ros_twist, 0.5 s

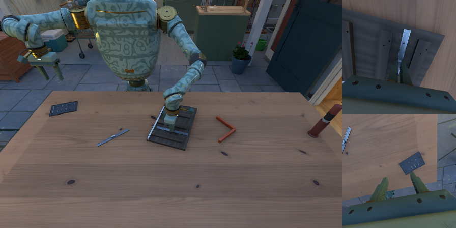R 409 -308 247, -1 0 -100, -1 -100 0, 59. L 547 274 34, 0 0 -100, 96 -29 0, 7. Base. Camera 1120 262 690, -72 1 -69, 0 100 1

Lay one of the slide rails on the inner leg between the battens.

right_twist: {linear: {x: 0.000, y: 0.000, z: 0.000}, angular: {x: 0.00, y: 0.00, z: 0.00}}
right_gripper: {position: 0.059}
left_twist: {linear: {x: 0.000, y: 0.000, z: 0.005}, angular: {x: 0.00, y: 0.00, z: 0.00}}
left_gripper: {position: 0.021}
cmd_vel: {linear: {x: 0.000, y: 0.000}, angular: {z: 0.000}}
